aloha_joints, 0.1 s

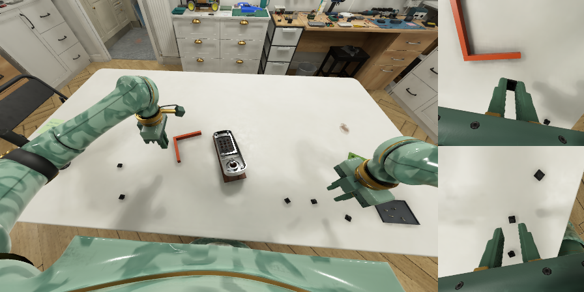R joints 92 85 -105 136 98 -89 -27, 320 -344 859, 0 0 -100, -96 -29 0, 24. L joints 57 43 -51 113 117 -137 23, 452 224 882, 0 0 -100, -99 -10 0, 14. Torso joints 288. Base. Camera 158 5 1311, 57 4 -82, 7 -100 0
[0.999, 0.749, -0.882, 1.972, 2.036, -2.399, 0.407, 0.13, 1.601, 1.484, -1.836, 2.382, 1.719, -1.548, -0.469, 0.22, 0.288, 0.000, 0.000, 0.000]

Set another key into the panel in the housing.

[1.069, 0.594, -0.948, 1.842, 1.995, -2.401, 0.489, 0.09, 1.556, 1.670, -1.854, 2.386, 1.659, -1.474, -0.668, 0.22, 0.287, 0.000, 0.000, 0.000]
